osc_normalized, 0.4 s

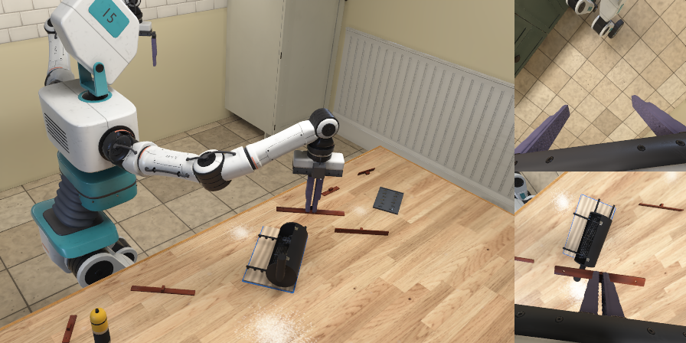R 364 -675 292, -1 0 -100, 73 -68 0, 7. L 429 399 349, 0 0 -100, -77 63 0, 128. Base. Camera -469 -1341 1094, 57 61 -55, 76 -65 6

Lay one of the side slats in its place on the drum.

[-0.008, -0.002, -0.001, 0.000, 0.000, 0.000, 1.00, 0.003, -0.002, 0.002, 0.000, 0.000, 0.000, -1.00, 0.657, 0.000, -0.005]
